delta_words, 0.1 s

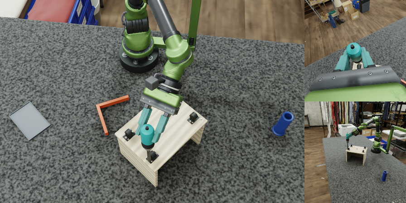R -20 764 376, -37 58 -72, -89 1 46, 37. Camera 1108, -1 85 53, 100 1 0

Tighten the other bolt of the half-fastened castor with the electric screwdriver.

R left 1 down 5 tipaway 0 close 9
